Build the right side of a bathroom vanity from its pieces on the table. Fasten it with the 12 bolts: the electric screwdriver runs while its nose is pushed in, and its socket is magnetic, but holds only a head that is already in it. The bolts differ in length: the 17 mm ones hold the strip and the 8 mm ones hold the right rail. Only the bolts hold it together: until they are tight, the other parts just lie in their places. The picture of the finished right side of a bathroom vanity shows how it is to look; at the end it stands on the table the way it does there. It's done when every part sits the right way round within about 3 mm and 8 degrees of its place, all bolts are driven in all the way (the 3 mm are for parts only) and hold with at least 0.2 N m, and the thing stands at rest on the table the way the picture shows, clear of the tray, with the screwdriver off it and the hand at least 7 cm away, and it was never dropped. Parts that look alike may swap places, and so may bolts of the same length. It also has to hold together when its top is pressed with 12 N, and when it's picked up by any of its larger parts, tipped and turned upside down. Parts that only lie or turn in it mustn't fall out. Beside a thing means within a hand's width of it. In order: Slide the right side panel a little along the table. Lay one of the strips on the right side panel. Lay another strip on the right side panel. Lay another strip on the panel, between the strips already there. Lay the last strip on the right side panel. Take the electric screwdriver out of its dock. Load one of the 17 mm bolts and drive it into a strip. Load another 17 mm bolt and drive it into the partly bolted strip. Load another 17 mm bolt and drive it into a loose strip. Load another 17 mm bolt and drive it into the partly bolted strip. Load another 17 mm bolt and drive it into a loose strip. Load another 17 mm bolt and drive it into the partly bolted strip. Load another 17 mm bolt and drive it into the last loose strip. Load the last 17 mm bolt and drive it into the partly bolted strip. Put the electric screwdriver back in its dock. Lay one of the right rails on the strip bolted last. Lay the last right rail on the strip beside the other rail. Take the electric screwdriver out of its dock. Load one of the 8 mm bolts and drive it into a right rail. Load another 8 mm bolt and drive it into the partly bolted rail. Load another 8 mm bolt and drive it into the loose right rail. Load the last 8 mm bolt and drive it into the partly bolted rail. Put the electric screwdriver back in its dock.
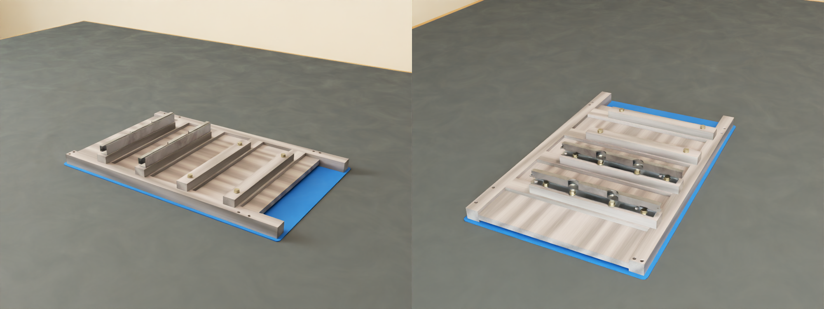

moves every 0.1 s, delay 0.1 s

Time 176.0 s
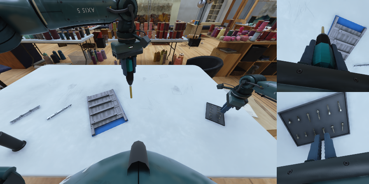C542 R627617333499600499557502582009e629549259 L490555342500600500417500444034e427505302 E500542

R501510500
R500509500
R500508500
R500505500
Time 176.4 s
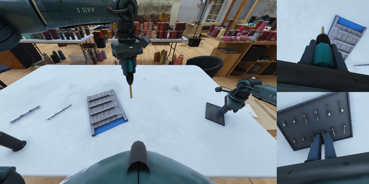C542 R628622333499600499558501582009e629549261 L490555342500600500417500444034e427504302 E500542

R500502500
hold
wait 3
R501502500500500500491
hold
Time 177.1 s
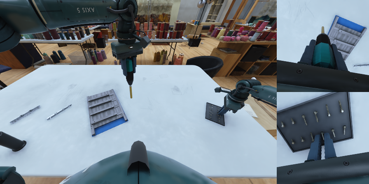C542 R628623333499600499558501582009e629550261 L490555342500600500417500444034e427504302 E500542

R500502499
hold
hold
hold
hold
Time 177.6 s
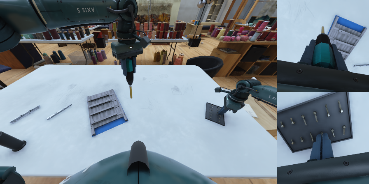C542 R628623334499600500558501582002e629550261 L490555342500600500417500444034e427504302 E500542

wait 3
R500501499
R500499499
R500495499
R494487500500499501500
R485480501500498504500
R470479502500497509500
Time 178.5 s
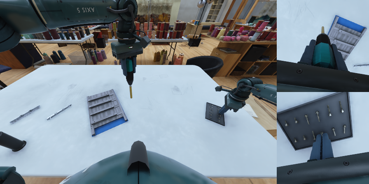C542 R626619333498600499557502582002e629549260 L490555342500600500417500444034e427504302 E500542

R455482502500495513500
R446485503501493516500
R444488503501493517500
R444492503502494517500
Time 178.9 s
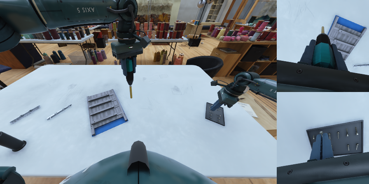C542 R607612335479598499549511586002e629548261 L490555342500600500417500444034e427504302 E500542

R443494503502494517500
R444494503503493517500
R444494504503493518500
R445494504503494518500
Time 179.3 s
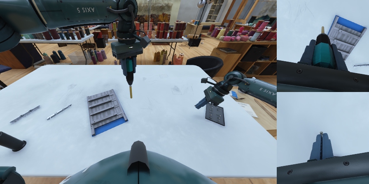C542 R584609336457590499537518591002e627551264 L490555342500600500417500444034e427504302 E500542

R444494503504494517500
R444495502505495517500
R444496502504495517500e492511512
R445496503505495517500
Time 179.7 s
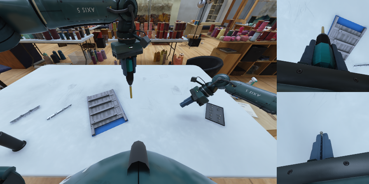C542 R560607337436576500524521595002e624555268 L490555342500600500417500444034e427504302 E500542

R444496503505495517500
R445497502505496517500
R446497503506496517500
R446496503506496517500
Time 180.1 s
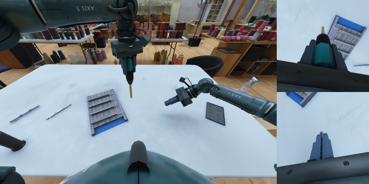C542 R537605339419559500513518598002e619561274 L490555342500600500417500444034e427504301 E500542

R446496503506497517500
R445497502507497517500
R446497502507498517500
R446497503507498517500
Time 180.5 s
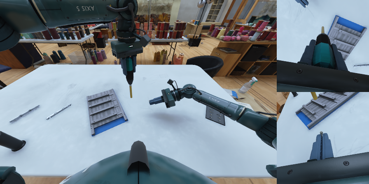C542 R513603340407537499504511599002e610572280 L490555342500600500417500444034e427504301 E500542

R447498503507499516500
R455499502506499514500e467523506
R466499501504500511500
R481499501502500506500
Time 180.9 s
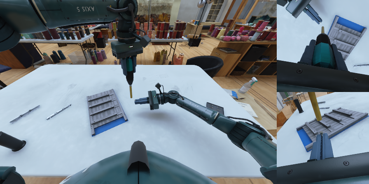C542 R493603342401516500500502600002e596585283 L490555342500600500417500444034e427505301 E500542

R492500500501500502500
hold
hold
hold
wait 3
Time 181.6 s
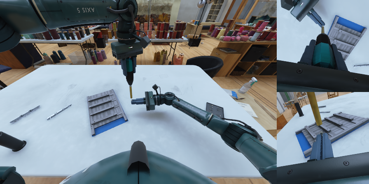C542 R490603342401513500500500600002e592588284 L490555342500600500417500444034e427504302 E500542

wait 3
L500500499
L501505499
L501508499
L500507499
R500499500 L500504499
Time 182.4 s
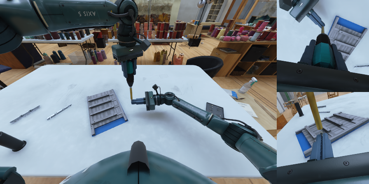C542 R490603342401513500500500600002e592588284 L490558342500600500417500444034e426505302 E500542

L500503499
L500503500
L500504500
R500500500500500501500 L500505500
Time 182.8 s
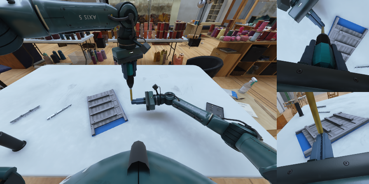C542 R490603342401513500500501600002e592588284 L490560342500600500417500444034e426506302 E500542

R500498500500500502500 L500507500
R499497500500500503500 L500508500
R499496500501500505500
R499495500501500507500 L500505499
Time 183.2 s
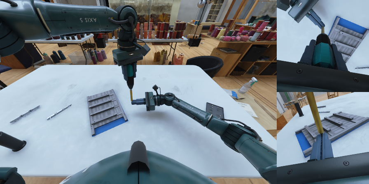C542 R490604342401511500500501600002e592588284 L490562342500600500417500444034e426507303 E500542

R499495500500500507500
R499496500500500506500
R498497500501499505500
R499497500 L500503500
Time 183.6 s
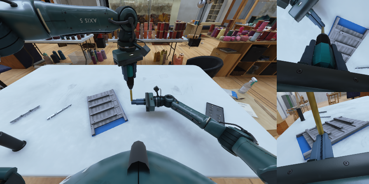C542 R489603342400503500500499600002e589592282 L490562342500600500417500444034e426507303 E500542

L501501499
L501499499
hold
hold
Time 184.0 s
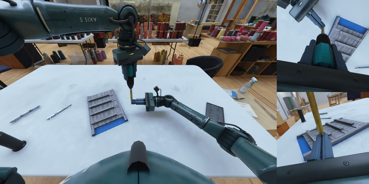C542 R489603342400502500500500600002e589592282 L490561342500600500417500444034e426507303 E500542

L500502499
hold
hold
hold
hold
R500499500
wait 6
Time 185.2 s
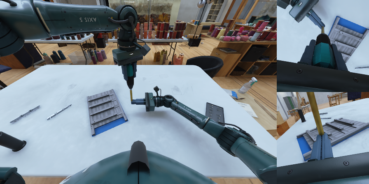C542 R489603342400502500500500600001e588592282 L490561342500600500417500444034e426507303 E500542

R500499500500500500514
R500499500500500500508
hold
hold
R501499500 L500499500
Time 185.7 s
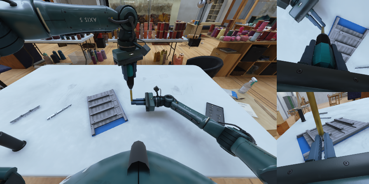C542 R489603342400502500500500600007e589592282 L490561342500600500417500444034e426507303 E500542

R505499500 L500496500
R511499499499501500500 L498490499
R520501499498501498500 L491484496
R530502499497500494500 L483480491
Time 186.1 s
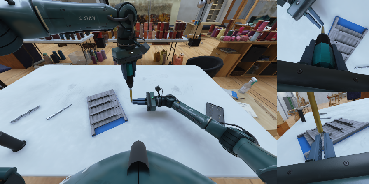C542 R492603342400502500500501600007e590592281 L490559341500600500417500444034e426506302 E500542

R541502498496500489500 L470484485
R549503497494500485500 L460489481e461494481
R551504496493501483500 L456494478
R551503497493502482500 L455498478
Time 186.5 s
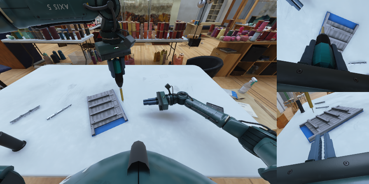C542 R510603341402519500502508600007e602584278 L476554335500600500417500444034e414504297 E500542

R551504497493502481500 L455502479
R552504498492502481500 L456505479e461508474
R553504497492503481500 L457508479
R554505497493504480500 L457511479
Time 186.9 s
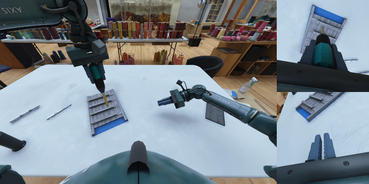C542 R532605339411545500509518598007e615571274 L457555326500600500417500444034e396506287 E500542

R553505497493504480500 L458515480
R553504497493505480500e514474491 L463518483e471517474
R553504497494505480500 L475519489
R553503496495506479500 L487518494
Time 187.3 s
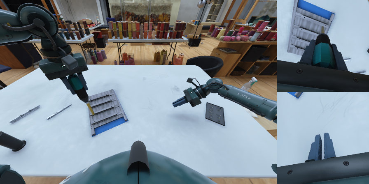C542 R555607338427569500522523595007e622561270 L441562319500600500417500444034e382514275 E500542

R554504497495506479500 L495514497
R554503497495506479500 L499508499
R554503497495507479500 L500505500
R554503497496508479500 L500503500
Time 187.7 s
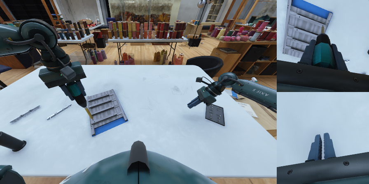C542 R577609336451587499537521591007e626554265 L439568318500600500417500444034e378517273 E500542

R555504497497508479500 L500501500
R556504497497508479500
R556505497498508479500
R551505498499508480500
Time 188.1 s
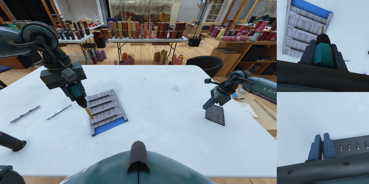C542 R601610335479598499553512584007e628550262 L439569318500600500417500444034e378518273 E500542

R539507498499506484500
R526507499500504490500
R513505499500502495500
hold
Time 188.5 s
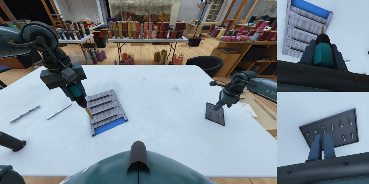C542 R616613334499600499561501580007e629549261 L439569318500600500417500444034e378518273 E500542

hold
hold
hold
hold
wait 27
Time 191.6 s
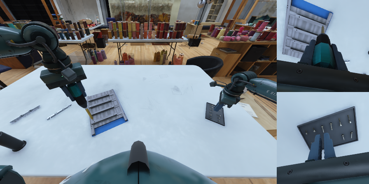C542 R616613334499600499561501580007e629549261 L439569318500600500417500444034e378518273 E500542

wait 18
R500502500 L500499500
R500506500 L500501500
R500511500 L500503501
R501515500 L500504500
R501516500 L500503500
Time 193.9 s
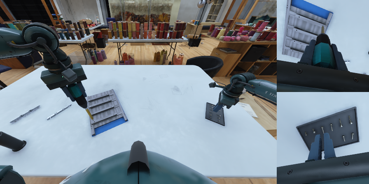C542 R616615334499600499561501579007e628550261 L439570318500600500417500444034e378518273 E500542

R500514500 L500502500
R500510500 L500501500
R500508500 L500500500
R500506500
